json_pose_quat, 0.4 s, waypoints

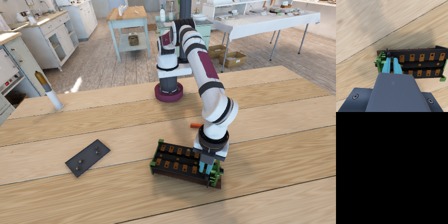R 547 17 88, 0 0 -100, -55 -83 0, 8. Camera 762 -117 539, -74 10 -66, 17 98 -4
{"arm": {"position": [0.547, 0.017, 0.088], "rotation": [0.001, 0.958, -0.287, 0.001], "gripper": 0.008}}

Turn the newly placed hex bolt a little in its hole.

{"arm": {"position": [0.547, 0.017, 0.089], "rotation": [0.000, 0.948, -0.318, 0.002], "gripper": 0.023}}
